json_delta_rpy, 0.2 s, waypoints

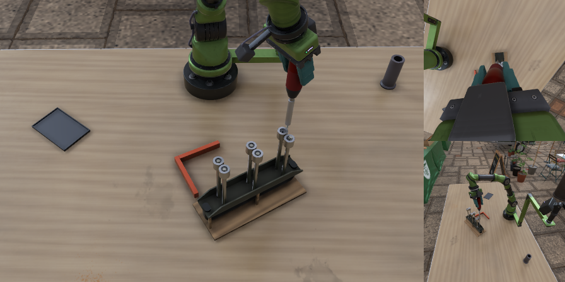R 373 185 376, -20 28 -94, 81 58 0, 38. Camera 1025 34 956, -63 -2 -78, -1 100 -2

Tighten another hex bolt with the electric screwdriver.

{"arm": {"position": {"x": 0.3, "y": -0.9, "z": 0.5}, "rotation": {"roll": 0.2, "pitch": 0.0, "yaw": 0.6}, "grip": 0.31}}
